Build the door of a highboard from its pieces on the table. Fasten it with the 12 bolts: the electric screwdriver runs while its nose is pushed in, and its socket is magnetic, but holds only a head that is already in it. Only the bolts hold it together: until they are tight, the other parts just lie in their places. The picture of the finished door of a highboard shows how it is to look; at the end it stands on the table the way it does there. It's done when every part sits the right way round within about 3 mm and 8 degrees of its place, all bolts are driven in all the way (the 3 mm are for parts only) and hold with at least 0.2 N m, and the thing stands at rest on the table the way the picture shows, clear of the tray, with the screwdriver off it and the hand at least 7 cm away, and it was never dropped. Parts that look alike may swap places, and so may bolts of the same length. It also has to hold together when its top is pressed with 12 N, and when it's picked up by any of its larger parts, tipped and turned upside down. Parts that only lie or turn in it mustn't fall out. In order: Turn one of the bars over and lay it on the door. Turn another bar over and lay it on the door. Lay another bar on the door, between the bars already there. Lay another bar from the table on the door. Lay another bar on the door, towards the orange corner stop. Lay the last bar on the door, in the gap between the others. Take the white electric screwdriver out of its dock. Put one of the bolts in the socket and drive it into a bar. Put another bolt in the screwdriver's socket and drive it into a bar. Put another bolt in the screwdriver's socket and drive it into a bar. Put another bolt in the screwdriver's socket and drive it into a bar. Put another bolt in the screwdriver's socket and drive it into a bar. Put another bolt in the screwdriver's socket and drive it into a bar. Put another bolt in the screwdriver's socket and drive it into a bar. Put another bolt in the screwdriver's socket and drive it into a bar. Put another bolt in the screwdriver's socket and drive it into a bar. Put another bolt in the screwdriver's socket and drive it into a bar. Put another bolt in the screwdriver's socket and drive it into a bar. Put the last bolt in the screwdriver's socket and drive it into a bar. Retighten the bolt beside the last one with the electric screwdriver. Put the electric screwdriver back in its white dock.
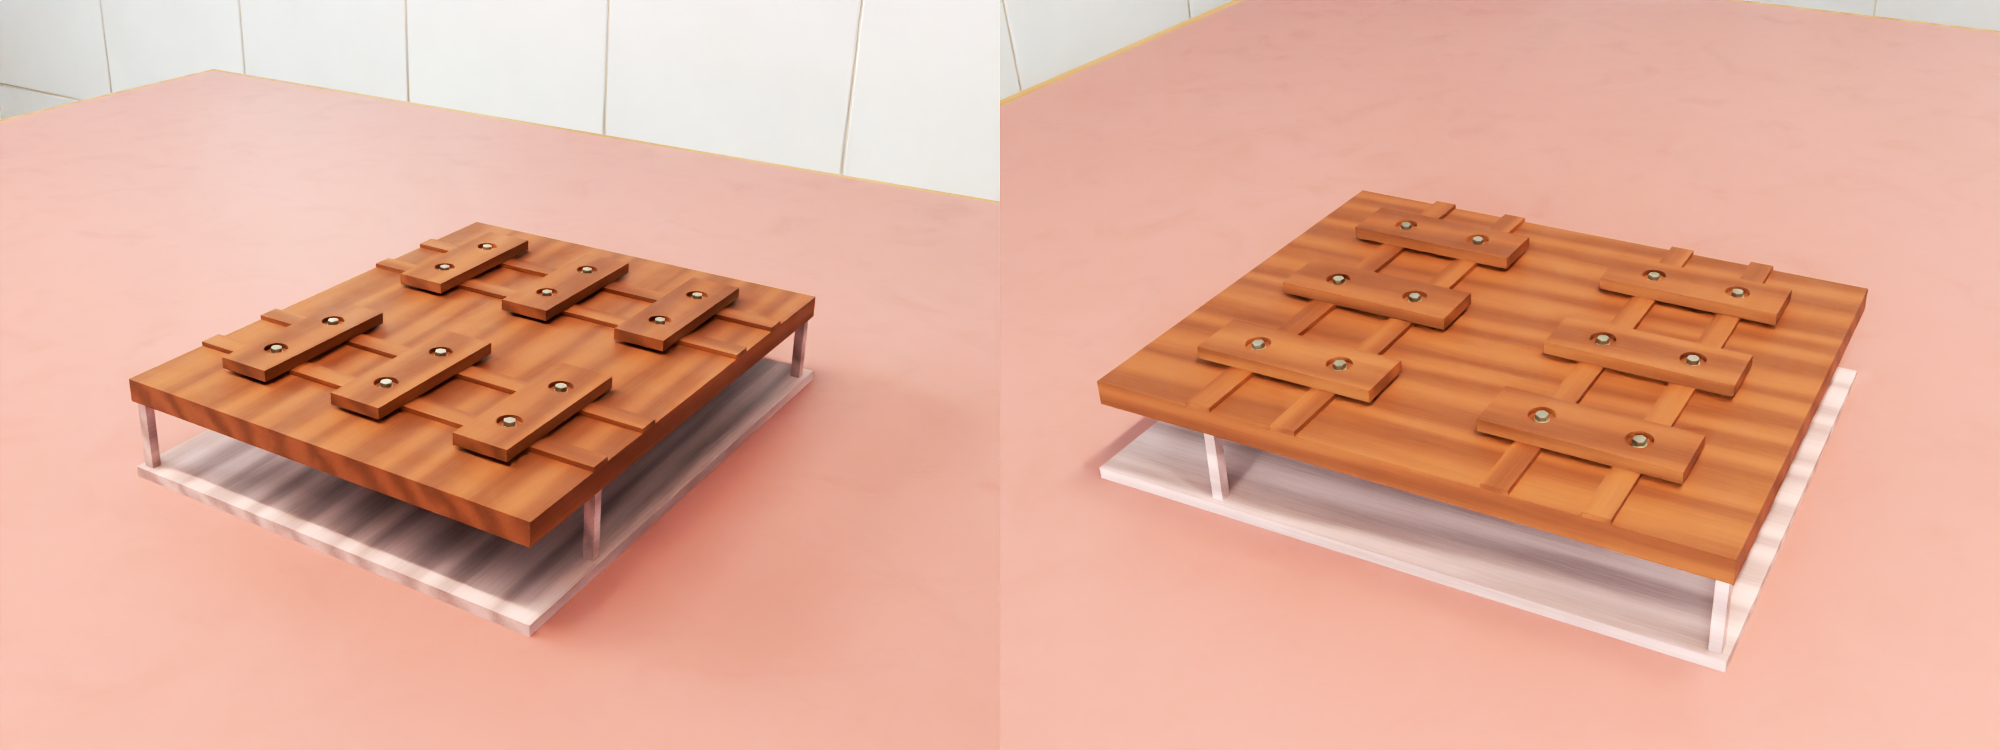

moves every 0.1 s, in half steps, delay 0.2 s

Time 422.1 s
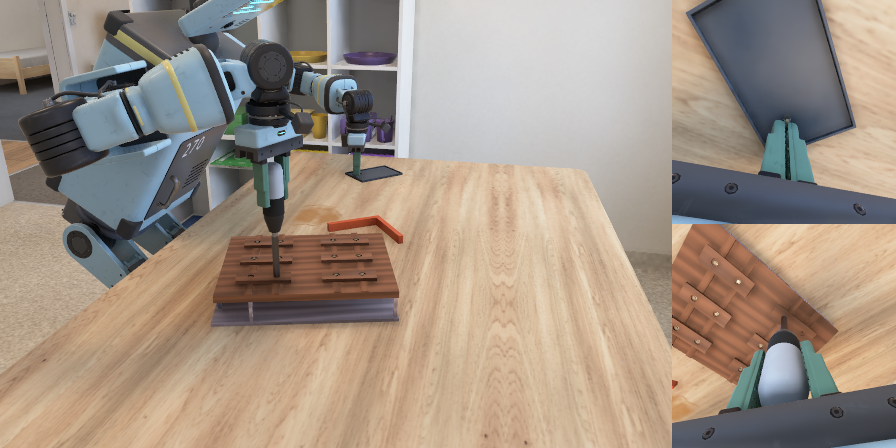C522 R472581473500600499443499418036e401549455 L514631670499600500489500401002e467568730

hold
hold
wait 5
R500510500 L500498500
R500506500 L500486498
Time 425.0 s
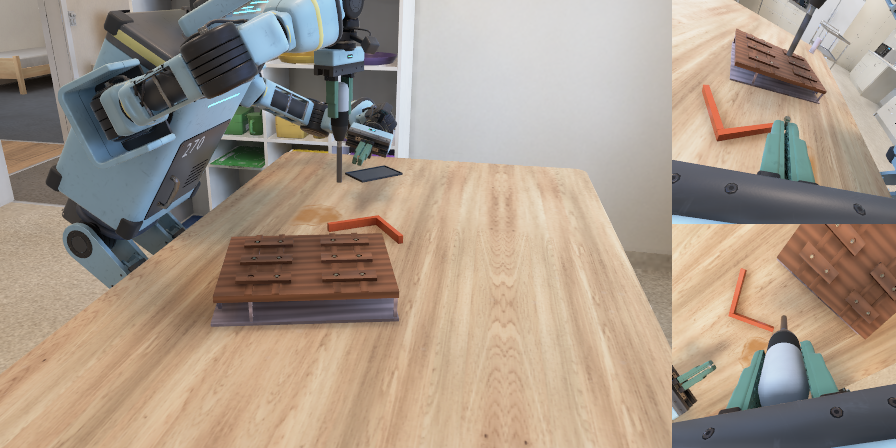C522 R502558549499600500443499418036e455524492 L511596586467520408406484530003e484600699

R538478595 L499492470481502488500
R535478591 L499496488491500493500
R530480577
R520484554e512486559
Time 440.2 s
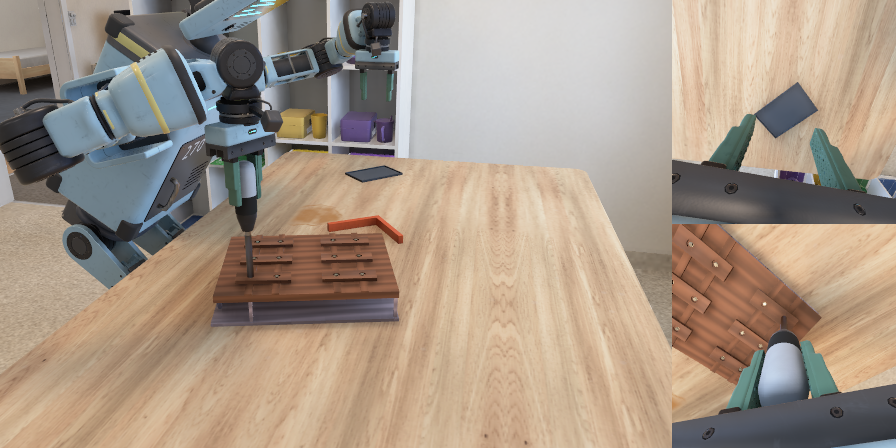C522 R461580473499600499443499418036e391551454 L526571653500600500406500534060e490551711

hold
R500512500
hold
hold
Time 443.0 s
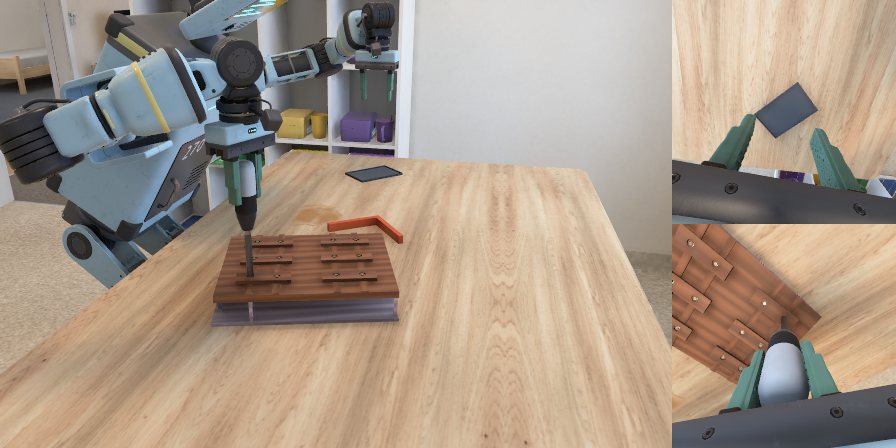C522 R461580473500600499443499418036e391551454 L526571653500600500406499534060e490551711

hold
hold
hold
hold
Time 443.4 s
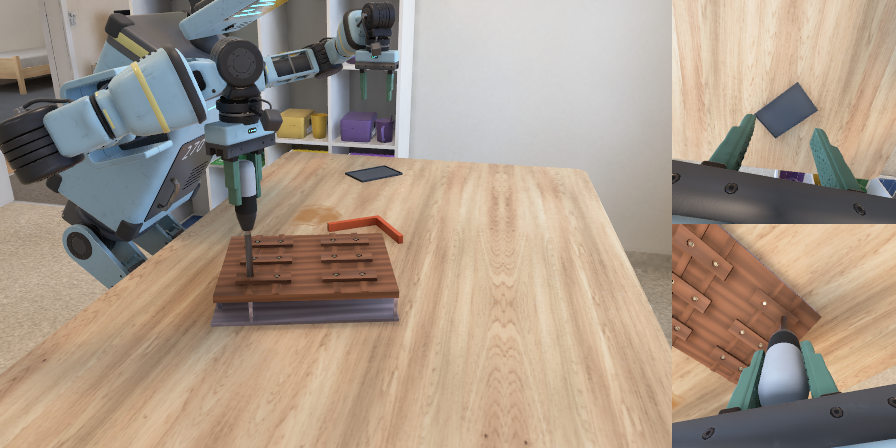C522 R461580473500600499443499418036e391551454 L526571653500600500406499534060e490551711

hold
hold
hold
hold
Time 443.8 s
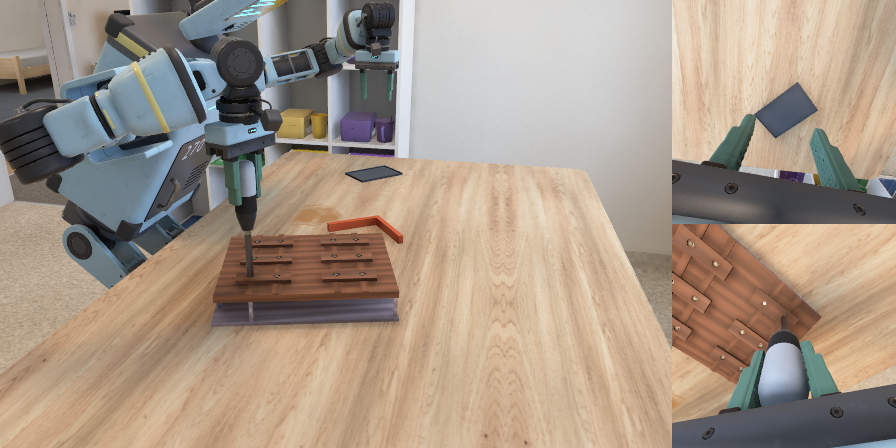C522 R461580473500600499443499418036e391551454 L526571653500600500406499534060e490551711

hold
hold
hold
hold
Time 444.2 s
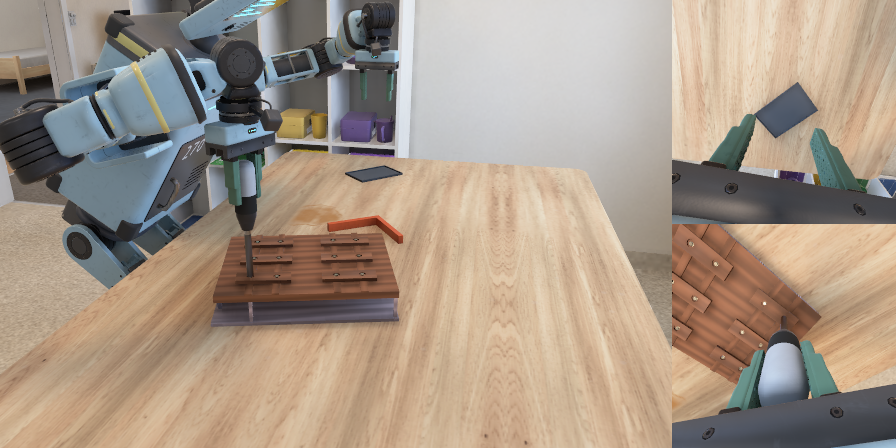C522 R461580473500600499443499418036e391551454 L526571653500600500406499534060e490551711

hold
hold
hold
hold
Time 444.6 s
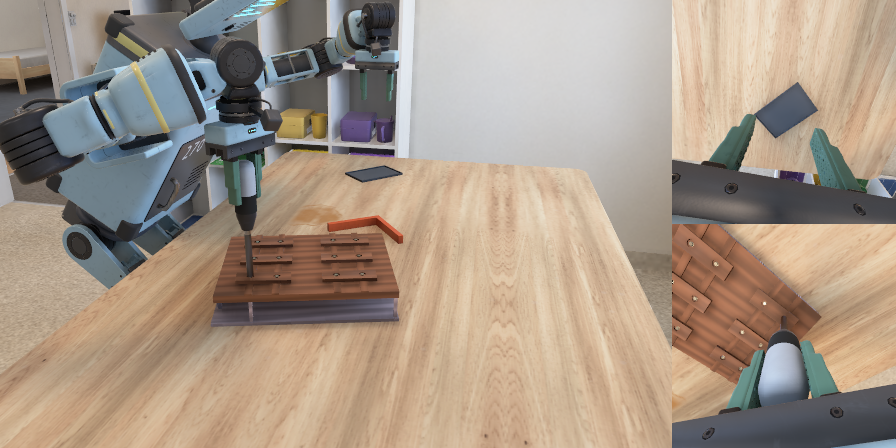C522 R461580473500600499443499418036e391551454 L526571653500600500406499534060e490551711

R500510500
hold
R500512500
hold
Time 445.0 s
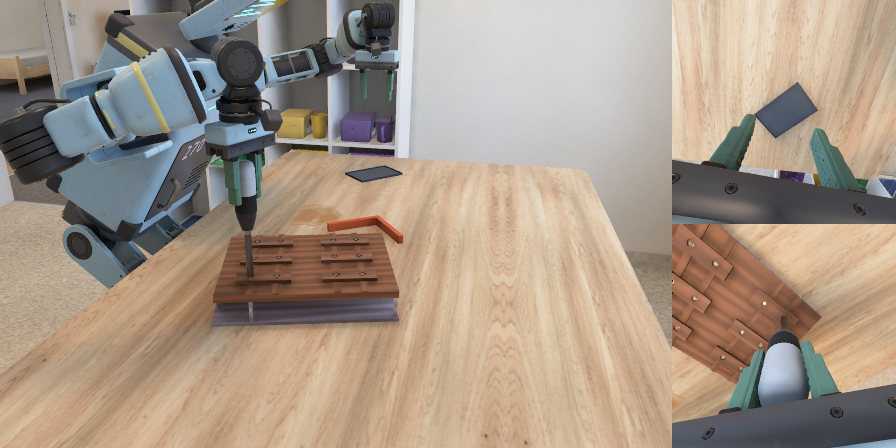C522 R461580473500600499443499418036e391551454 L526571653500600500406499534060e490551711

hold
hold
hold
hold
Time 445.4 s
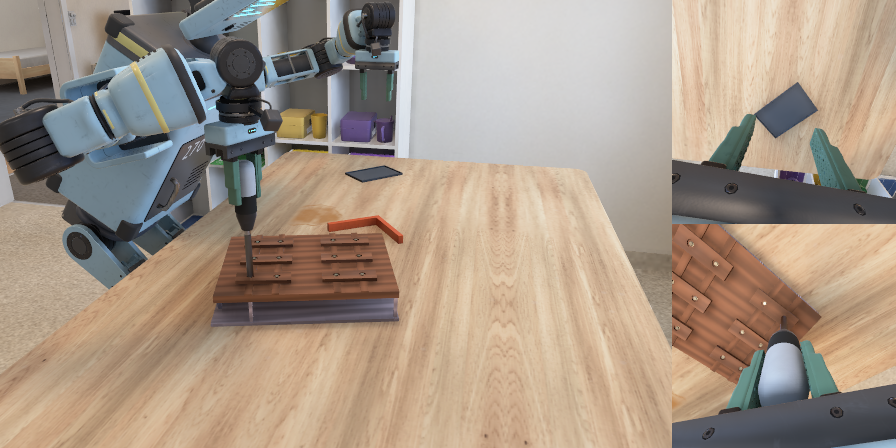C522 R461580473500600499443499418036e391551454 L526571653500600500406500534060e490551711

hold
hold
hold
hold
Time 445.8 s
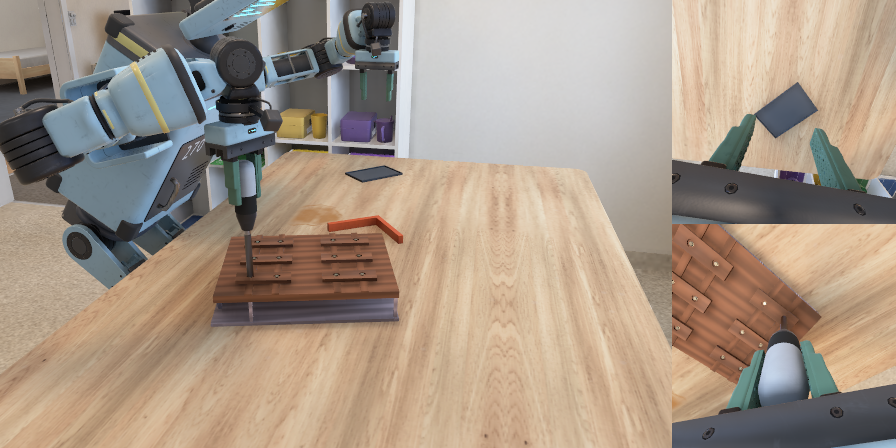C522 R461580473500600499443499418036e391551454 L526571653500600500406499534060e490551711

hold
hold
hold
hold
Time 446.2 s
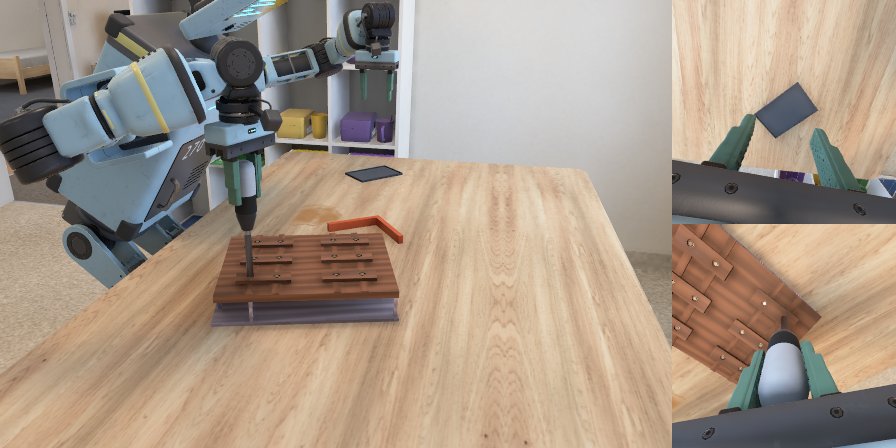C522 R461580473500600499443499418036e391551454 L526571653500600500406500534060e490551711

hold
hold
hold
hold
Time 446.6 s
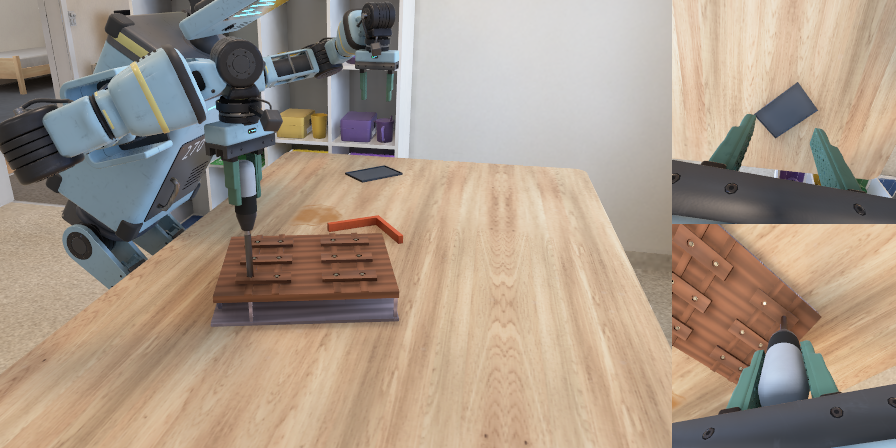C522 R461580473500600499443499418036e391551454 L526571653500600500406499534060e490551711

hold
hold
hold
hold
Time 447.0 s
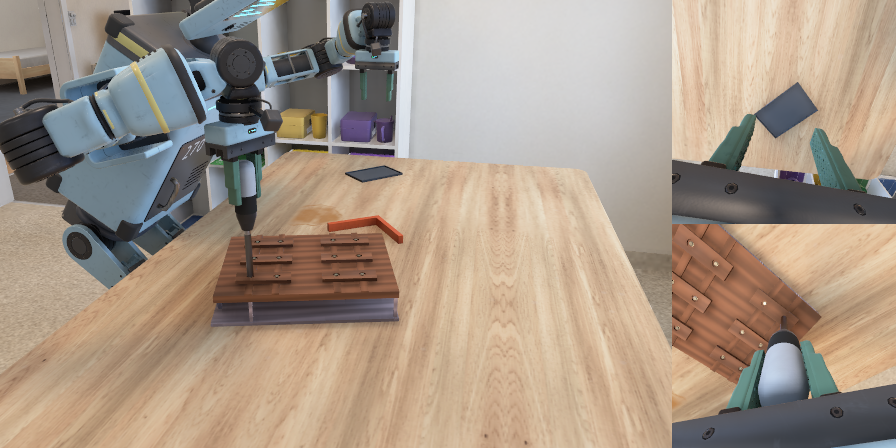C522 R461580473500600499443499418036e391551454 L526571653500600500406499534060e490551711

hold
hold
hold
hold
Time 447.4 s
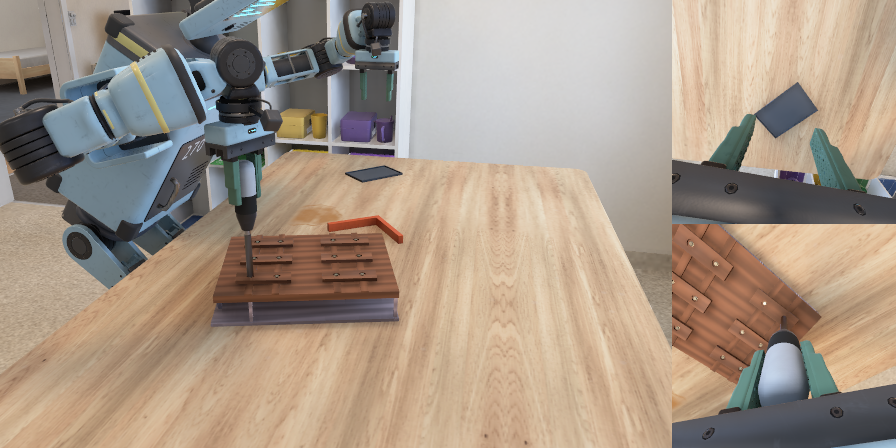C522 R461580473500600499443499418036e391551454 L526571653500600500406499534060e490551711

hold
hold
hold
hold
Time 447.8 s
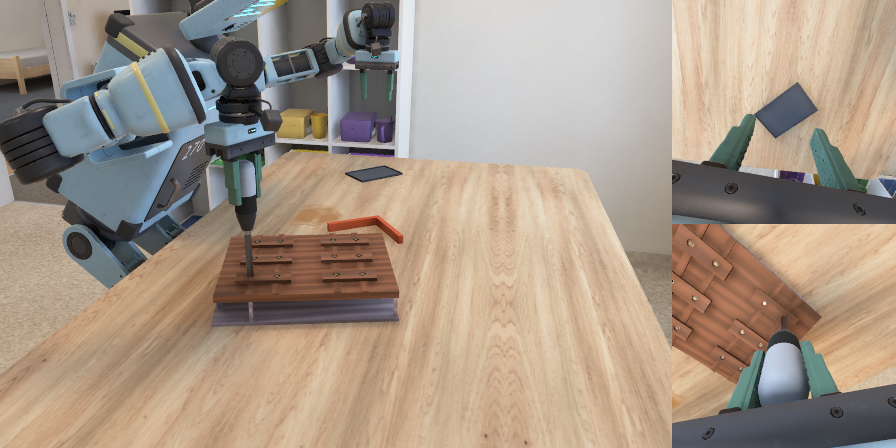C522 R461580473500600499443499418036e391551454 L526571653500600500406499534060e490551711

hold
hold
hold
hold
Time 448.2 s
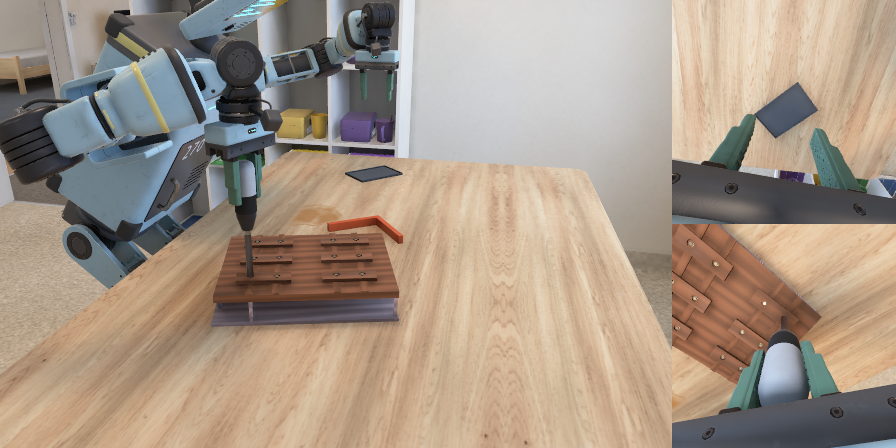C522 R461580473500600499443499418036e391551454 L526571653500600500406499534060e490551711

hold
hold
hold
hold
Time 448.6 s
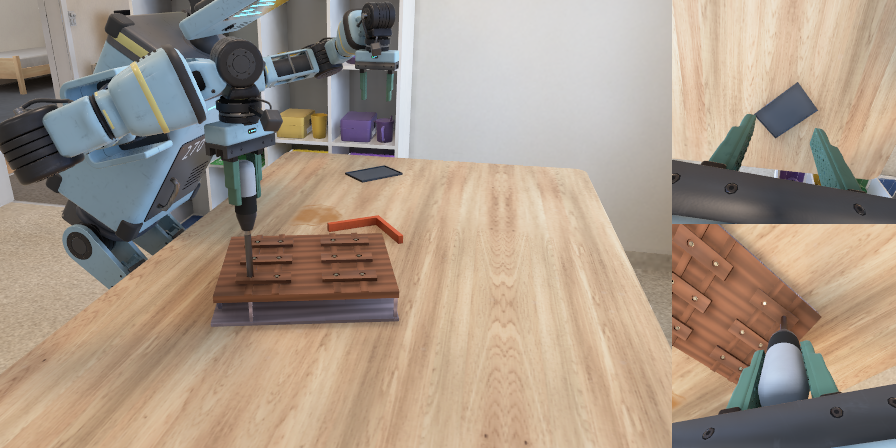C522 R461580473500600499443499418036e391551454 L526571653500600500406499534060e490551711

hold
hold
hold
hold
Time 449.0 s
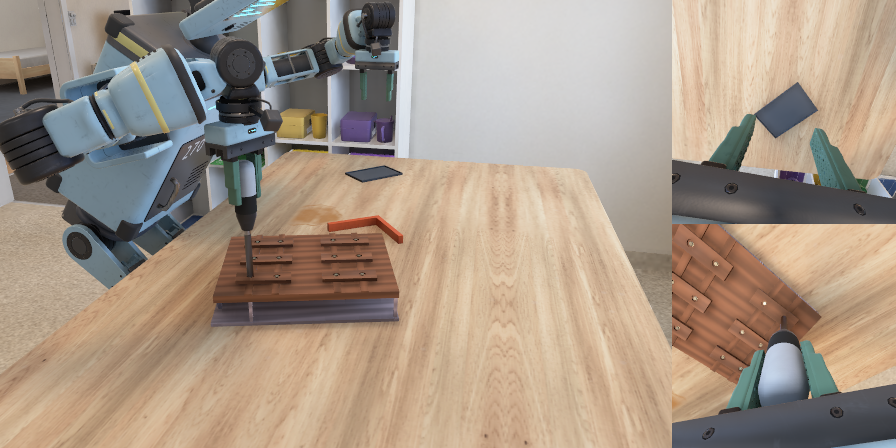C522 R461580473500600499443499418036e391551454 L526571653500600500406499534060e490551711

hold
hold
hold
hold
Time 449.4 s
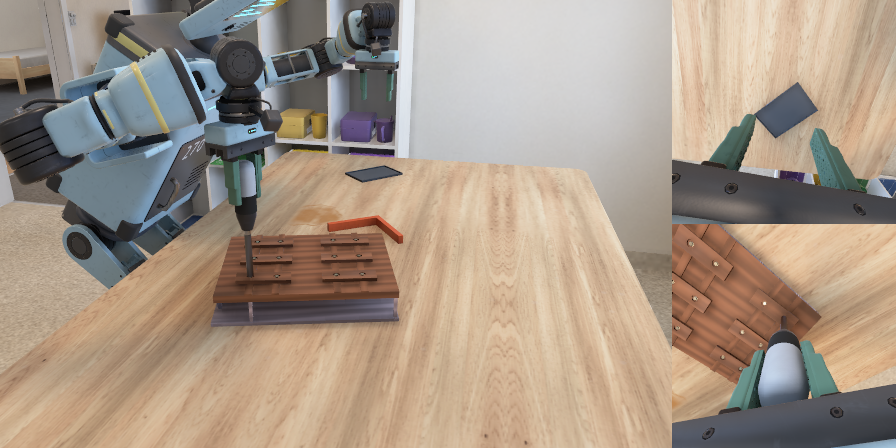C522 R461580473500600499443499418036e391551454 L526571653500600500406499534060e490551711

hold
hold
hold
hold
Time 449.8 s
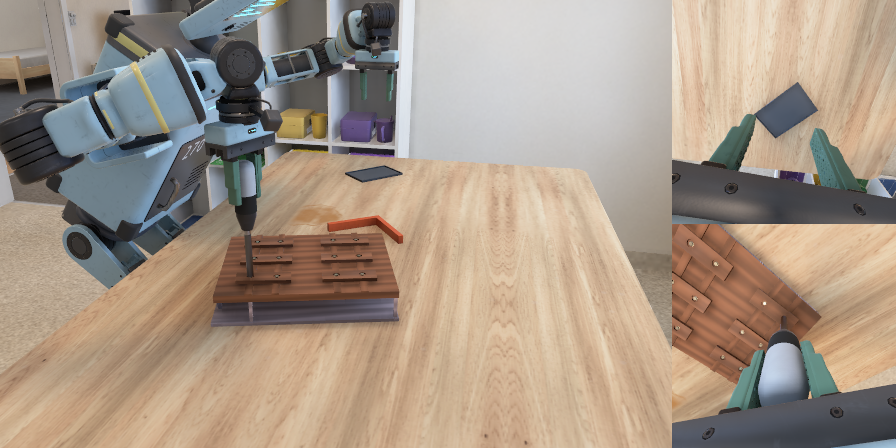C522 R461580473500600499443499418036e391551454 L526571653500600500406499534060e490551711

hold
hold
hold
hold
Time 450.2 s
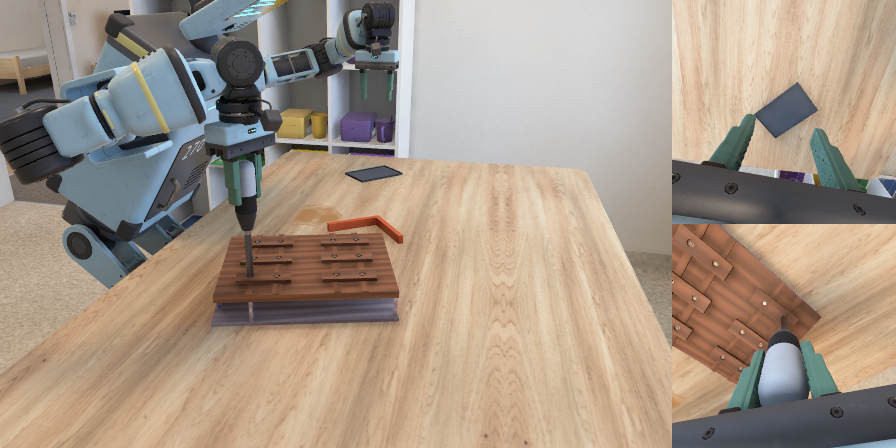C522 R461580473500600499443499418036e391551454 L526571653500600500406499534060e490551711

hold
hold
hold
R500510500
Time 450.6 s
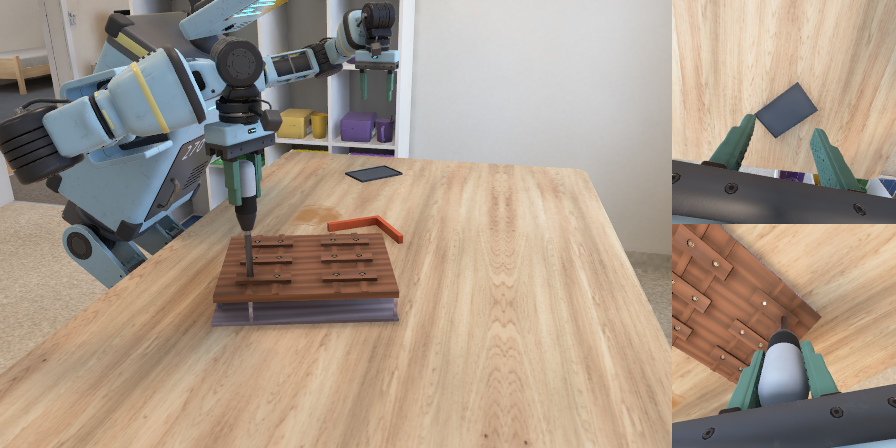C522 R461580473500600499443499418036e391551454 L526571653500600500406499534060e490551711

hold
hold
R500512500
hold
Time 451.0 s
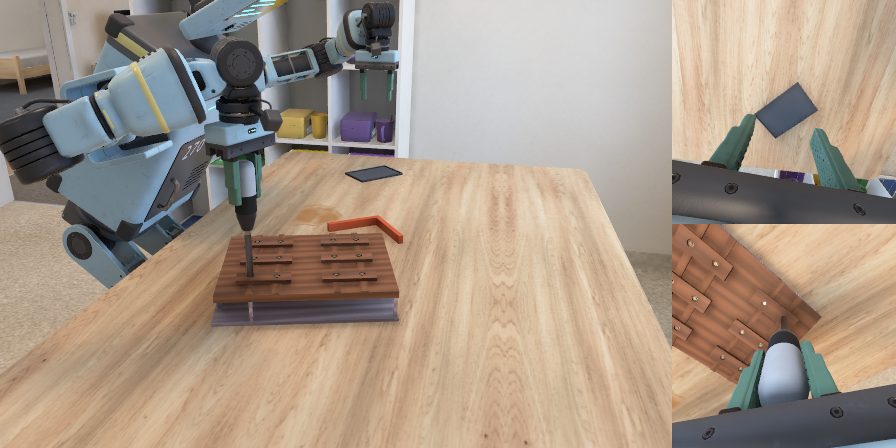C522 R461580473500600499443499418036e391551454 L526571653500600500406499534060e490551711

hold
hold
hold
hold
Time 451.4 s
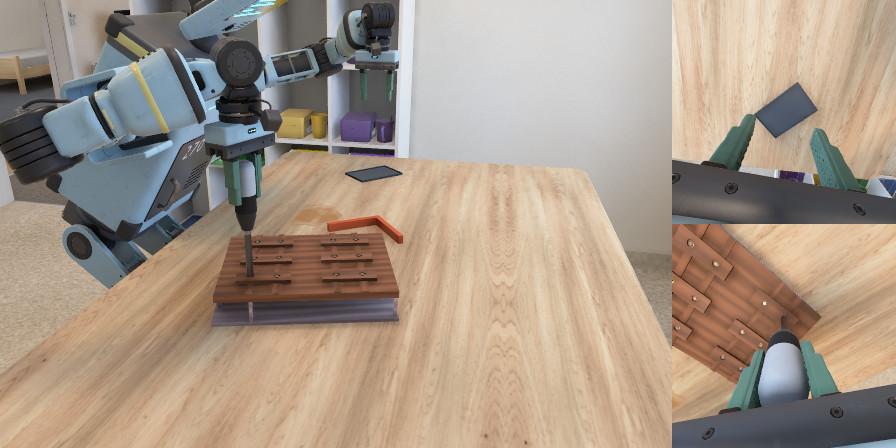C522 R461580473500600499443499418036e391551454 L526571653500600500406499534060e490551711

hold
hold
hold
hold
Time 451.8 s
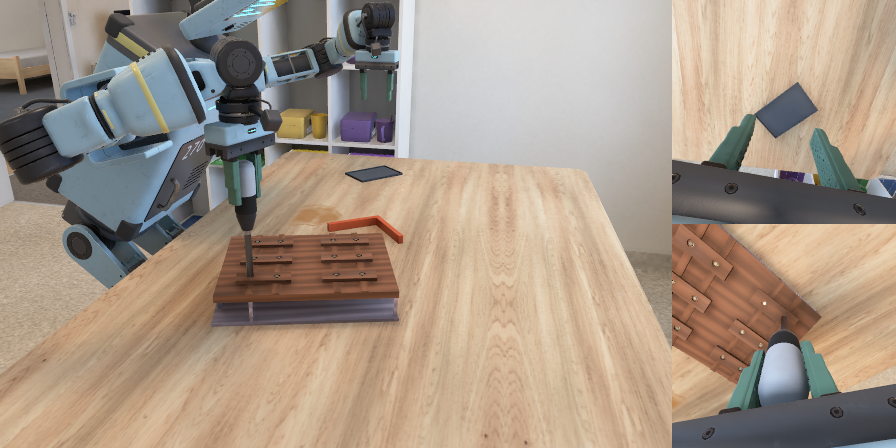C522 R461580473500600499443499418036e391551454 L526571653500600500406499534060e490551711

hold
hold
hold
hold
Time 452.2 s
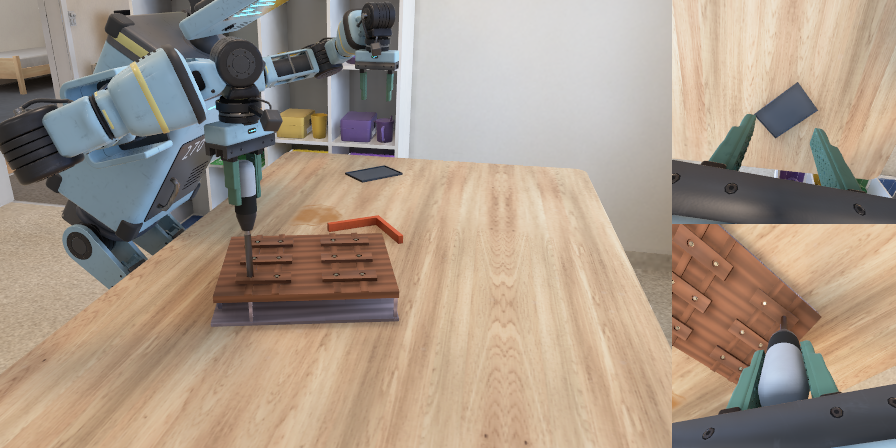C522 R461580473500600499443499418036e391551454 L526571653500600500406499534060e490551711

hold
hold
R502506500
R502502500
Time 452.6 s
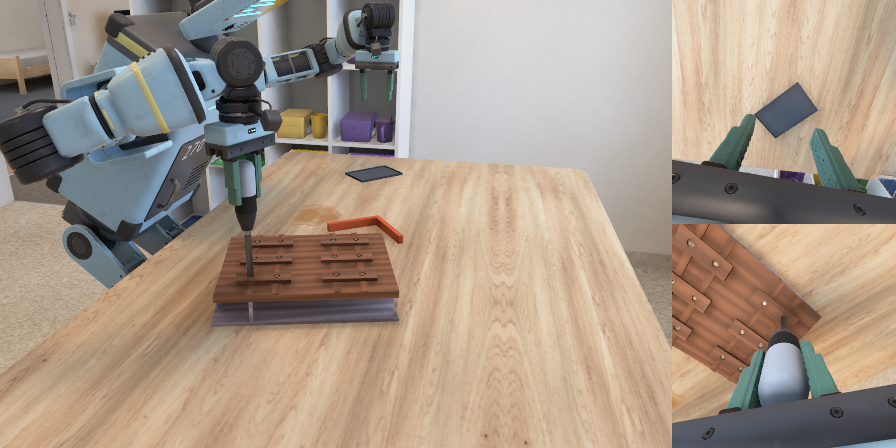C522 R461580473500600499443499418036e391551454 L526571653500600500406499534060e490551711

R502496498
R500492498
R500484500
R500480500
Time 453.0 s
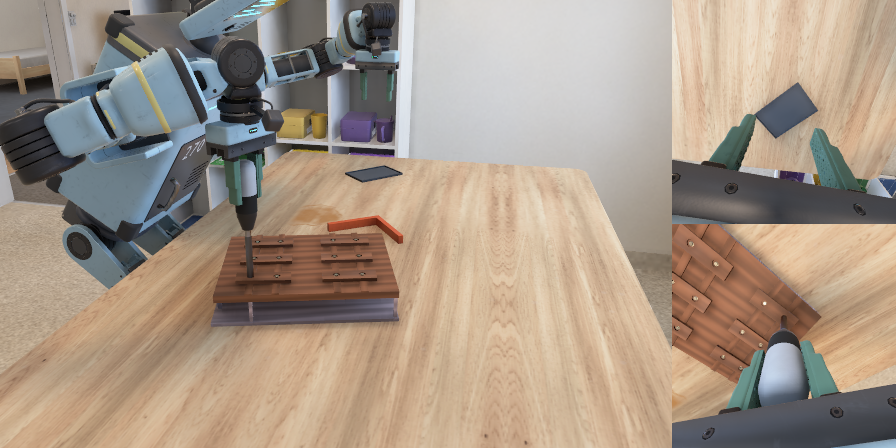C522 R461579472499600500443499418036e392551454 L526571652499600500406499534060e490551711

R500480500
R500480500
R508478495
R517478490
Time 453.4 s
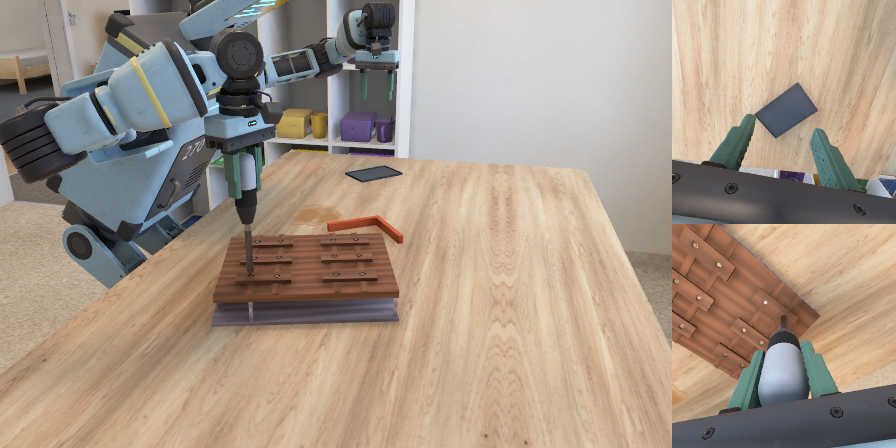C522 R461576472499600500443500418036e393550454 L526571652500600500406499534060e490551711

R521482488
R519484486
R513488491
hold
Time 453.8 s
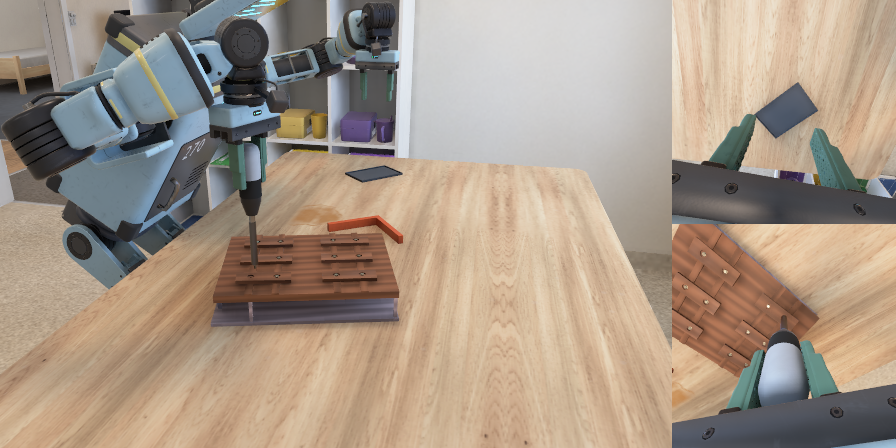C522 R465572470499600500443500418036e397549454 L526571652500600500406499534060e490551711

hold
hold
hold
hold
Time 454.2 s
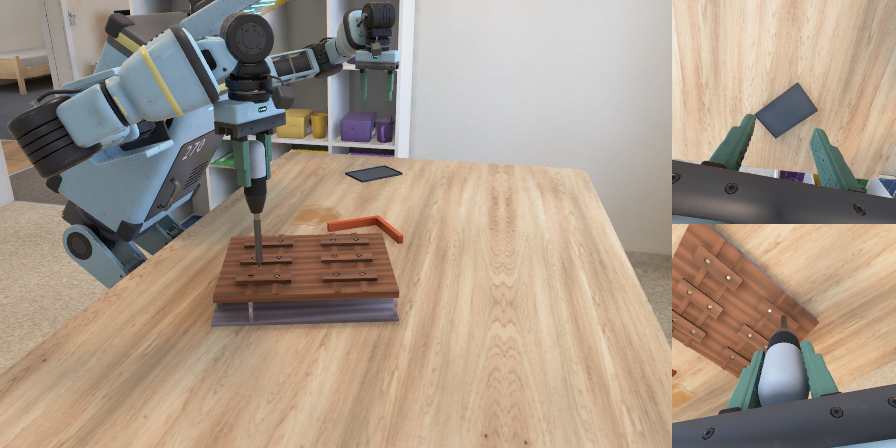C522 R466571469500600500443500418036e398548454 L526571652500600500406499534060e490551711

hold
hold
hold
hold
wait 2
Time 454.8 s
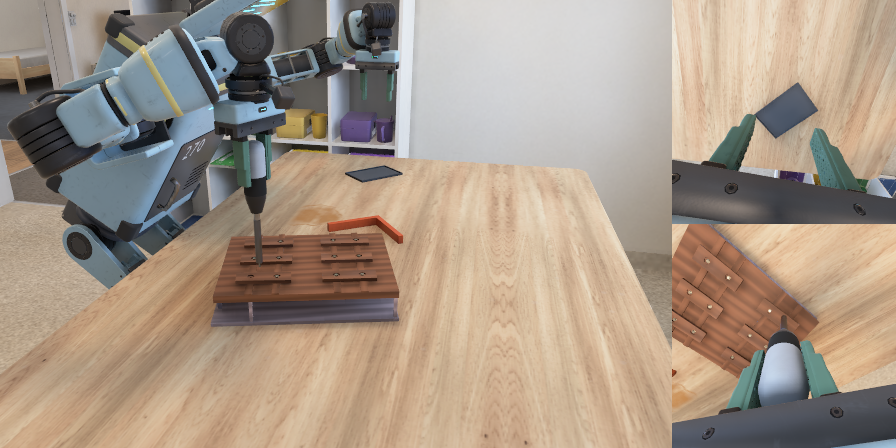C522 R466571469499600500443500418036e398548454 L526571652500600500406499534060e490551711

hold
hold
hold
hold
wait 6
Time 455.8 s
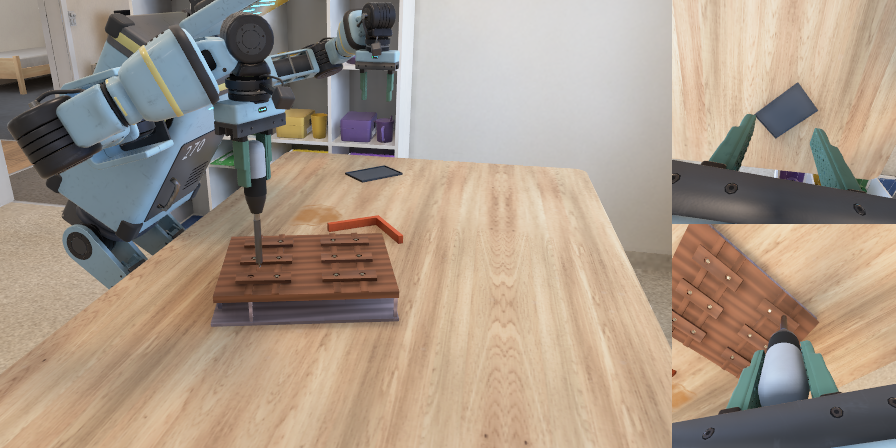C522 R466571469499600500443500418036e398548454 L526571652500600500406499534060e490551711

hold
hold
hold
hold
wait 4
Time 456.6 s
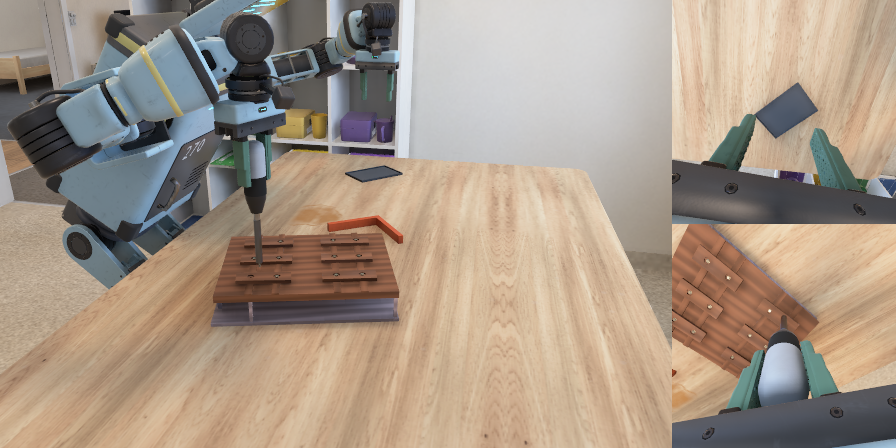C522 R466571469499600500443500418036e398548454 L526571652500600500406499534060e490551711

hold
hold
hold
hold
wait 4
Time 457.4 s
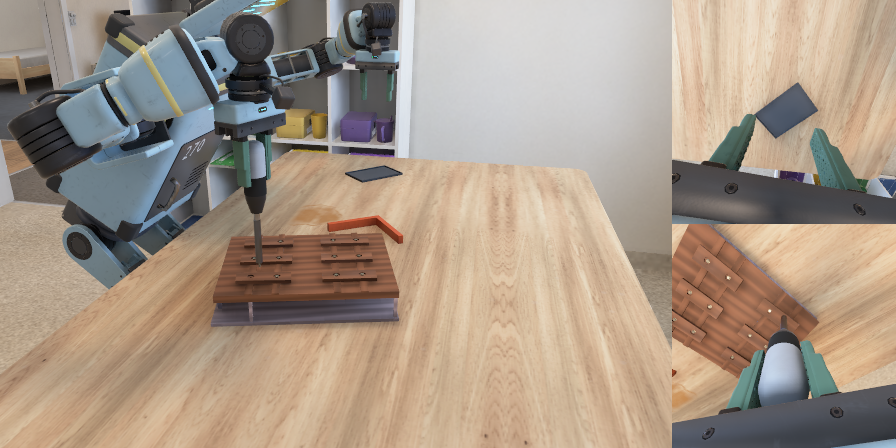C522 R466571469499600500443500418036e398548454 L526571652500600500406499534060e490551711

hold
hold
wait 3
B500499500
B499496500
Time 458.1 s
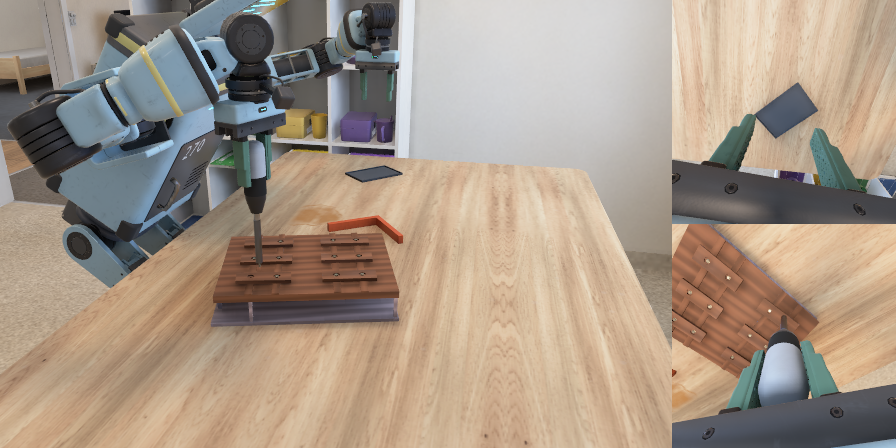C522 R466571469499600500443500418036e398548454 L526571652500600500406499534060e490551711

B499492500
B498488500
B497485500
B497482500
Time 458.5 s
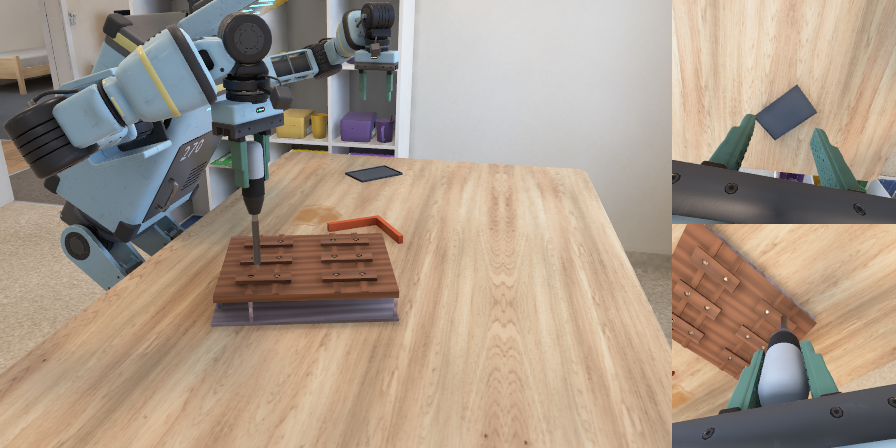C522 R465571466499600500443500418036e396548451 L525572650499600500406499534060e488551708

B497478500
B496475500
B495473500
B495471500
